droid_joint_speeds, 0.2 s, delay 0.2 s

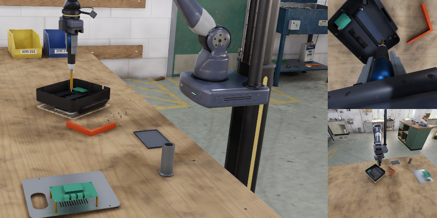R joints 7 51 49 0 80 -21, 643 -69 260, -1 1 -100, -24 97 1, 35. Torso joints 524. Base. Camera 1029 1664 664, -39 -86 -33, -92 39 8

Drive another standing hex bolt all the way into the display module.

[0.02, 0.12, -0.22, 0.00, 0.10, -0.02, 1.00, 0.000, 0.000, 0.000, 0.00]
